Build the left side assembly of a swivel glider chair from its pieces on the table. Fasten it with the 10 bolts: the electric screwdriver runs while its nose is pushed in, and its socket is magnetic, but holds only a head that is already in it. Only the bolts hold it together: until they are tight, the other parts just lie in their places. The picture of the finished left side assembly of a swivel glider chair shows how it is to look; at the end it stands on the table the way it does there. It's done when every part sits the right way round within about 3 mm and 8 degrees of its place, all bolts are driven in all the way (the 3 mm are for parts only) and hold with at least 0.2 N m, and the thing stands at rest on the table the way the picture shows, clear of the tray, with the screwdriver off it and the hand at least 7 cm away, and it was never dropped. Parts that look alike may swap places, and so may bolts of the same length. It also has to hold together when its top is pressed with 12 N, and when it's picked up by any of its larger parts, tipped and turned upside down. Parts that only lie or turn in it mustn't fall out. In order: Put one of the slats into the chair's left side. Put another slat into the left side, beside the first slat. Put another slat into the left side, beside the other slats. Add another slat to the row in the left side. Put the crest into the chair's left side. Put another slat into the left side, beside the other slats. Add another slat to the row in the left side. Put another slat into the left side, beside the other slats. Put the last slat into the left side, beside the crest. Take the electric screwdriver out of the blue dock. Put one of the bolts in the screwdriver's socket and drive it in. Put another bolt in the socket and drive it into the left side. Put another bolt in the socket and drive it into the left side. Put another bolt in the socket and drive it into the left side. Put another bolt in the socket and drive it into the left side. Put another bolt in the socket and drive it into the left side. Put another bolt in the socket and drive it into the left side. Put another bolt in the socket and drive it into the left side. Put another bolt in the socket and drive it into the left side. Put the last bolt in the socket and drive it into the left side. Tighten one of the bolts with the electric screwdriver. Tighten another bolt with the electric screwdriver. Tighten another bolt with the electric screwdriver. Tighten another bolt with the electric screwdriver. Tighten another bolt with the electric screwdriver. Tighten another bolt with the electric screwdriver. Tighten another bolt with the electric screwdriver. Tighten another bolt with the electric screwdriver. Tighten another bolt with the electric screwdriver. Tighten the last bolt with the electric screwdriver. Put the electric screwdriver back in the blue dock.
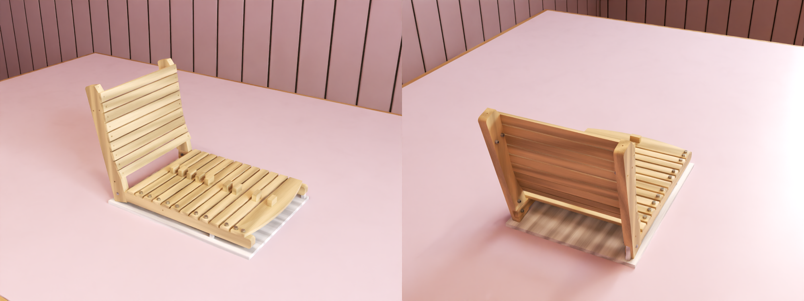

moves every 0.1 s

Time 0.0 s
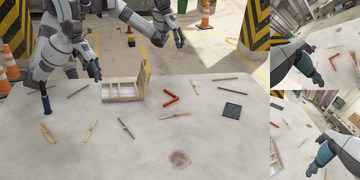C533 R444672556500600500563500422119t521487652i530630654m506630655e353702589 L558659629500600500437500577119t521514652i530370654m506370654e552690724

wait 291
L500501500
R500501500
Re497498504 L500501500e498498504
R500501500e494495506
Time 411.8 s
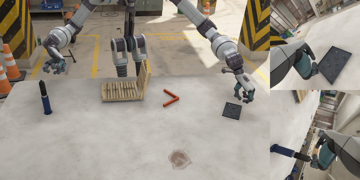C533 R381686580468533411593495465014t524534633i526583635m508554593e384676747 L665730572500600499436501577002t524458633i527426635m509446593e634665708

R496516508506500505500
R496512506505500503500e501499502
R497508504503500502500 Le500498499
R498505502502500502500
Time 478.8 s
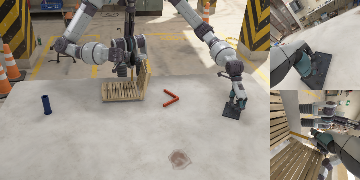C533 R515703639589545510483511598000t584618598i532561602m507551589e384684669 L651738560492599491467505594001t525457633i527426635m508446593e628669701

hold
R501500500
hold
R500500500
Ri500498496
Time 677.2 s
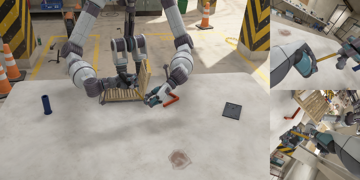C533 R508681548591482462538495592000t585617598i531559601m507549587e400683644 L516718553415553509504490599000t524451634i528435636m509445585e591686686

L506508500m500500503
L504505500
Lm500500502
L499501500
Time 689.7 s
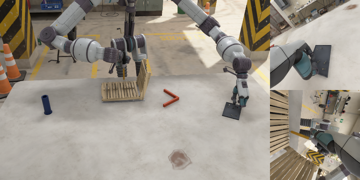C533 R500700641584543532459514590000t585617598i531559601m507549587e369660649 L656737570489599505482493598002t524458633i527426635m508446593e637659702

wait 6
R500500500
R500501500
R500502500
R501502500
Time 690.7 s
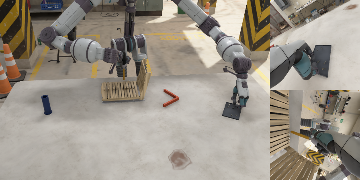C533 R500700641584543532459514590000t585617598i531559601m507549587e369660650 L656737570489599505482493598002t524458633i527426635m508446593e637659702

R501502500
R500502499
hold
R499500500
hold
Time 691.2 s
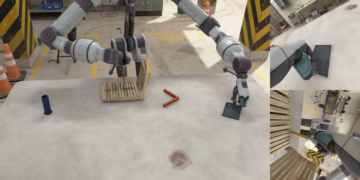C533 R500701641584543532459514590000t585617598i531559601m507549587e369661650 L656737570489599505482493598002t524458633i527426635m508446593e637659702

R500500500
R501500500
hold
R501499501500500500500
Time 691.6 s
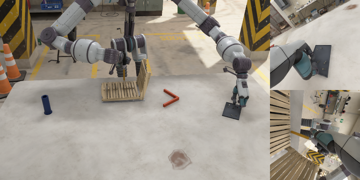C533 R500701641584543532459514590000t585617598i531559601m507549587e369661650 L656737570489599505482493598002t524458633i527426635m508446593e637659702

R500499501
hold
R499500500
hold
R500500499
hold
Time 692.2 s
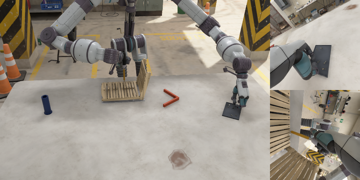C533 R500701641584543532459514590000t585617598i531559601m507549587e369661650 L656737570489599505482493598002t524458633i527426635m508446593e637659702

R501499501
hold
R499499500
R499500499e500502503
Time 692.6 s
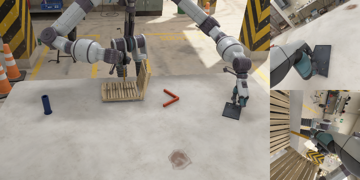C533 R501701642584543532459514590000t585617598i531559601m507549587e369661650 L656737570489599505482493598002t524458633i527426635m508446593e637659702

R500502499
hold
hold
hold
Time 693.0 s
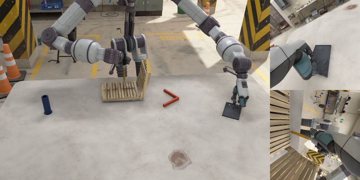C533 R501701641584544532459514590000t585617598i531559601m507549587e370662650 L656737570489599505482493598002t524458633i527426635m508446593e637659702

R500501500
hold
hold
hold
hold
L500500500
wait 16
R499500500
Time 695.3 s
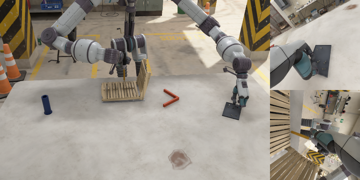C533 R501701641584544532459514590000t585617598i531559601m507549587e370662650 L656737570489599505482493598002t524458633i527426635m508446593e637659702

R499498499
R499497499
R500496500
hold
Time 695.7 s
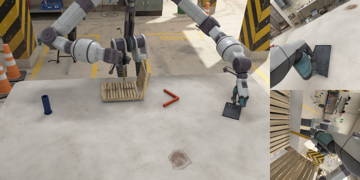C533 R500700641584543532459514590000t585617598i531559601m507549587e369661650 L656737570489599505482493598002t524458633i527426635m508446593e637659702

R500499500
hold
hold
hold
hold
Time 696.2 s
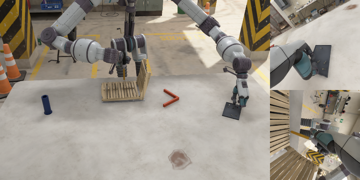C533 R500700641584543532459514590000t585617598i531559601m507549587e369661650 L656737570489599505482493598002t524458633i527426635m508446593e637659702

hold
hold
hold
hold
hold
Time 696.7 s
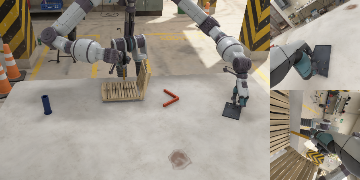C533 R500700641584543532459514590000t585617598i531559601m507549587e369661650 L656737570489599505482493598002t524458633i527426635m508446593e637659702

hold
hold
hold
hold
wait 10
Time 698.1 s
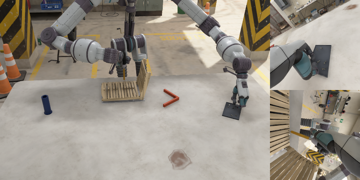C533 R500700641584543532459514590000t585617598i531559601m507549587e369661650 L656737570489599505482493598002t524458633i527426635m508446593e637659702

hold
hold
hold
hold
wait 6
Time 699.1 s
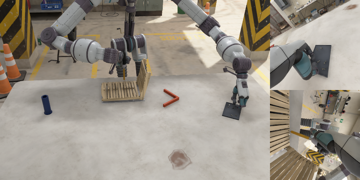C533 R500700641584543532459514590000t585617598i531559601m507549587e369661650 L656737570489599505482493598002t524458633i527426635m508446593e637659702

R500501500
R499502500
hold
R500501500
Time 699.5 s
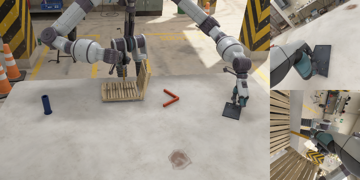C533 R500701641584543532459514590000t585617598i531559601m507549587e369661650 L656737570489599505482493598002t524458633i527426635m508446593e637659702

hold
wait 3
R500499501
hold
hold
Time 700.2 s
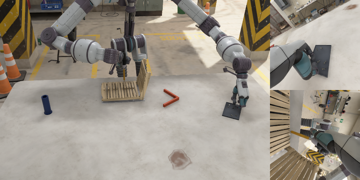C533 R500701641584543532459514590000t585617598i531559601m507549587e369662650 L656737570489599505482493598002t524458633i527426635m508446593e637659702

hold
R499500499
hold
R500501500
hold
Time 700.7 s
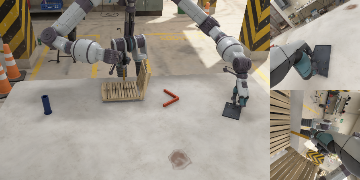C533 R500701641584543532459514590000t586617598i531559601m507549587e369662650 L656737570489599505482493598002t524458633i527426635m508446593e637659702

R501500501
hold
R499499500
R499500500
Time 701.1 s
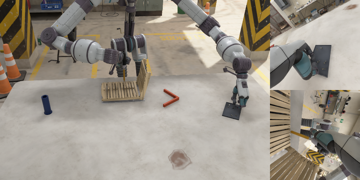C533 R500701641584543532459514590000t586617598i531559601m507549587e370662650 L656737570489599505482493598002t524458633i527426635m508446593e637659702

R499501500
R500501500
hold
hold
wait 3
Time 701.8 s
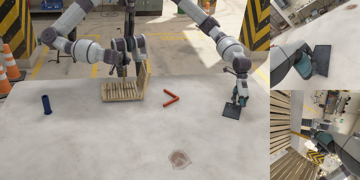C533 R500702641584543532459514590000t586617598i531559601m507549587e370662651 L656737570489599505482493598002t524458633i527426635m508446593e637659702

hold
hold
hold
hold
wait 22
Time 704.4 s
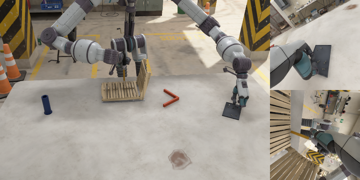C533 R500702641584543532459514590000t586617598i531559601m507549587e370662651 L656737570489599505482493598002t524458633i527426635m508446593e637659702

hold
R499500500
R499501500
R499502500
hold
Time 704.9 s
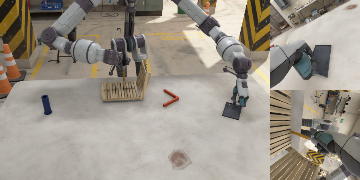C533 R500702641584543532459514590000t586617598i531559601m507549587e369662651 L656737570489599505482493598002t524458633i527426635m508446593e637659702

R499501500
hold
hold
R501500500
R500500500
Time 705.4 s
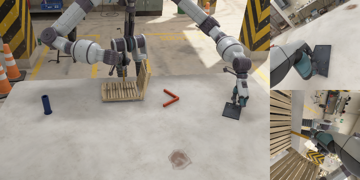C533 R500703641584543532459514590000t586617598i531559601m507549587e370662651 L656737570489599505482493598002t524458633i527426635m508446593e637659702

hold
R500499500
R501499499
R501500499
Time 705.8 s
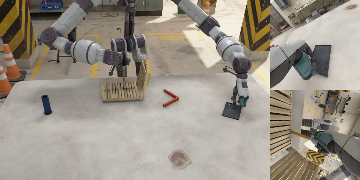C533 R500703641584543532459514590000t586617598i531559601m507549587e370662651 L656737570489599505482493598002t524458633i527426635m508446593e637659702

R500500500
R500500501
R501501501
hold
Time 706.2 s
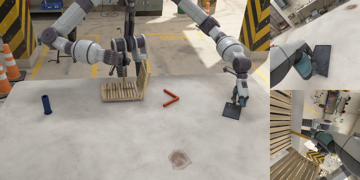C533 R500703641584543532459514590000t586617598i531559601m507549587e370662651 L656737570489599505482493598002t524458633i527426635m508446593e637659702

hold
hold
hold
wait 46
L499500499
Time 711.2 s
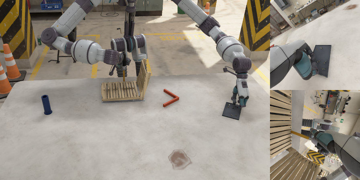C533 R500703641584544532459514590000t586617598i531559601m507549587e370662650 L656737570489599505482493598002t524458633i527426635m508446593e637659702

R500501500 L497500497500497500500
R500502499 L494502495500495500500
R500503500 L492505495
R500503500 L493507496500499500500
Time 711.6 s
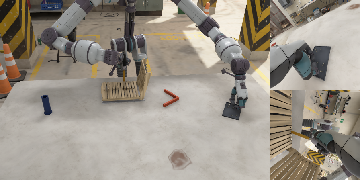C533 R500703641584544532459514590000t586617598i531559601m507549587e370662650 L654738568488599504478493597002t524458633i527426635m508446593e635660701

R500503501 L496506498
L498506500
L499506500
R499502500 L499505499
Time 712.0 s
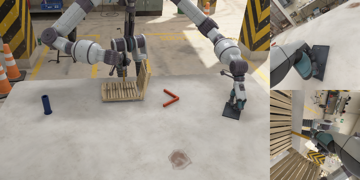C533 R500704641584545532458514590000t586617598i531559601m507549587e370662651 L652741568488599504477493597002t524458633i527426635m508446593e634661701

L499504498
R500503500 L499503499
L500502500
R500502500
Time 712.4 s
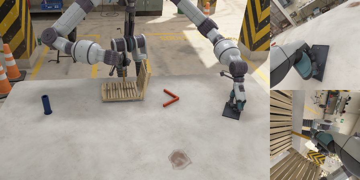C533 R500704641584544532458514590000t585617598i531559601m507549587e370662651 L652742568488599504477493597002t524458633i527426635m508446593e634662700

Lt500496500i500502500
Lt500493500i500505500
Lt500494500
Lt500496500i500505500
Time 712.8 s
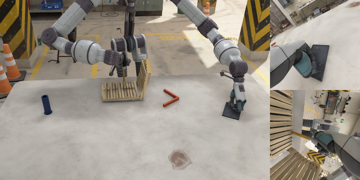C533 R500704641584544532458514590000t585617598i531559601m507549587e370662651 L652742568488599504477493597000t524452633i527430635m508446593e634662700

Lt500497500i500505500
Lt500501500i500502500
Lt500499499i500502499m500500499
Lt501496498i501504498m500500496
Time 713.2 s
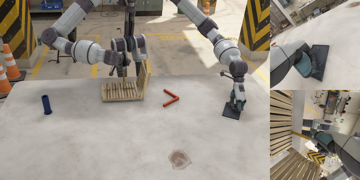C533 R500704641584544532458514590000t586617598i531559601m507549587e370662651 L652742568488599504477493597000t524451633i528433635m508446592e634662700

Lt501494497i501505497
Lm500500496
Lm500500496
Li501504498m500500496
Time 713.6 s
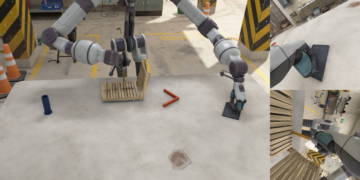C533 R500704641584544532458514590000t586617598i531559601m507549587e370662651 L652742568488599504477493597000t524450633i528434635m508445587e634662700

Lm500500496
Lm500500496
Lm500500496
L500498500m500500496
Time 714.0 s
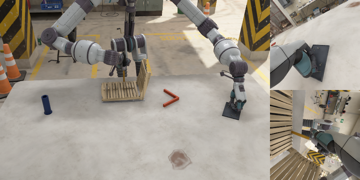C533 R500704641584544532459514590000t586617598i531559601m507549587e370662651 L652742568488599504477493597000t524450633i528434635m509445581e634662700

L500495500m500499497e505497502
L500493500
L500492500m500499499
L501490500
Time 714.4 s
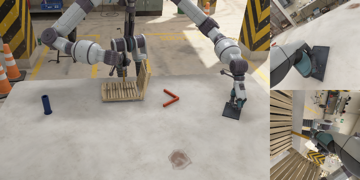C533 R500704641584544532458514590000t586617598i531559601m507549587e370662651 L652739568489599504477493597000t524450633i528434635m509444579e635661701

L501490499
L500491499
L499492499
L500496500
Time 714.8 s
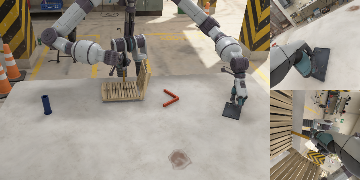C533 R500704641584544532459514590000t586617598i531559601m507549587e370662651 L652735568488599504477493597000t524450633i528434635m509444579e637659701

L500499500
hold
hold
hold
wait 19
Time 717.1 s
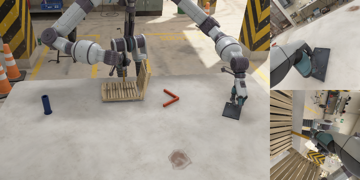C533 R500704641584544532459514590000t586617598i531559601m507549587e370662651 L652735568488599504477493597000t524450633i528434635m509444579e637659701

Lt501495498
hold
hold
Lt501497498i500502499
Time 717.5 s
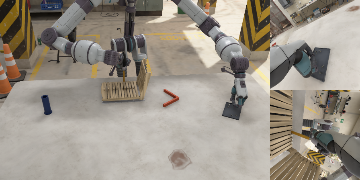C533 R500704641584544532459514590000t586617598i531559601m507549587e370662651 L652735568488599504477493597000t524449633i528434635m509444579e637659701

Lm500501502
Lm500501504
hold
Lt501497499m500500503
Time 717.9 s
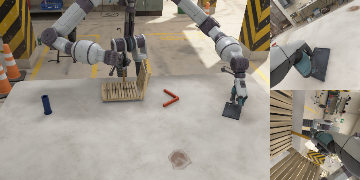C533 R500704641584544532459514590000t586617598i531559601m507549587e370662651 L652735568488599504477493597000t524450633i528434635m509445582e637659701

hold
hold
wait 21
L498498500
R500500500 L492491500499502500500
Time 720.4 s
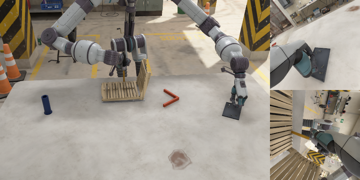C533 R500704641584544532459514590000t586617598i531559601m507549587e370662651 L652735568488599504477493597000t524449633i528434635m509445584e637659702

R498498500501500498500 L485483499497505499500
R494497499502500494500 L476477499495509497500
R489496497503500490500 L469475500494512496500
R485496496504500486500 L463474500493514496500
